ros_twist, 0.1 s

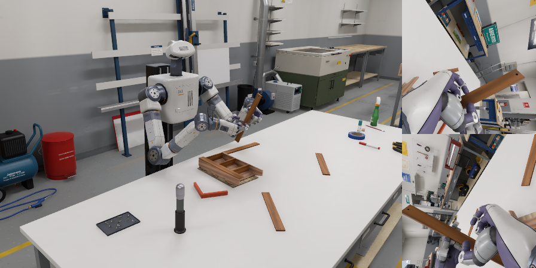R 581 -35 305, 10 98 15, 90 -3 -43, 23, tips 17 21 106, 17 73 108, 6 44 74, -10 41 66, -21 40 59. L 594 -5 334, 11 -98 15, -90 -4 42, 11, tips 17 -29 106, 18 -65 107, 6 -45 63, -10 -43 56, -22 -41 51. Base. Camera 1551 -1438 815, -63 70 -33, 74 67 3

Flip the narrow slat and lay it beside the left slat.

right_twist: {linear: {x: 0.013, y: 0.047, z: 0.020}, angular: {x: 0.12, y: -0.03, z: 0.00}}
right_gripper: {position: 0.023}
right_thumb: {thumb_x: 0.000, thumb_y: 0.000, thumb_z: 0.000}
right_index: {index_x: 0.000, index_y: 0.000, index_z: 0.000}
right_middle: {middle_x: 0.000, middle_y: 0.000, middle_z: 0.000}
right_ring: {ring_x: 0.000, ring_y: 0.000, ring_z: 0.000}
right_little: {little_x: 0.000, little_y: 0.000, little_z: 0.000}
left_twist: {linear: {x: 0.000, y: 0.000, z: 0.000}, angular: {x: 0.00, y: 0.00, z: 0.00}}
left_gripper: {position: 0.000}
left_thumb: {thumb_x: 0.000, thumb_y: 0.000, thumb_z: 0.000}
left_index: {index_x: 0.000, index_y: 0.000, index_z: 0.000}
left_middle: {middle_x: 0.000, middle_y: 0.000, middle_z: 0.000}
left_ring: {ring_x: 0.000, ring_y: 0.000, ring_z: 0.000}
left_little: {little_x: 0.000, little_y: 0.000, little_z: 0.000}
cmd_vel: {linear: {x: 0.000, y: 0.000}, angular: {z: 0.00}}
